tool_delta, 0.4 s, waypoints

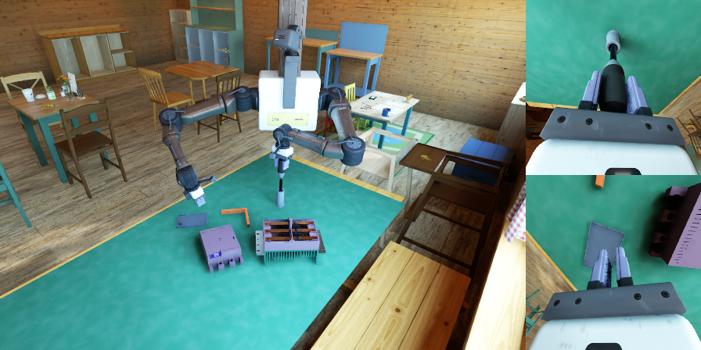R -292 882 1187, 19 96 20, 57 6 -82, 12. L 97 776 1351, 0 100 0, -76 0 65, 37. Base. Camera 1024, 0 53 85, 100 0 0

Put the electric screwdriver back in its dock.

L499500555500500500464
